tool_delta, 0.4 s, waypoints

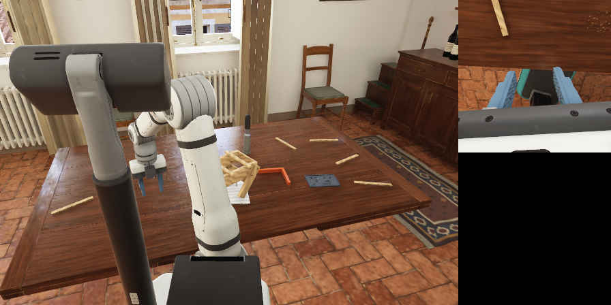R -268 644 846, 1 100 0, 91 -1 41, 50. Base. Camera 874, 0 50 86, 100 0 0

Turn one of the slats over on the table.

R548412518501500488500 B500500500
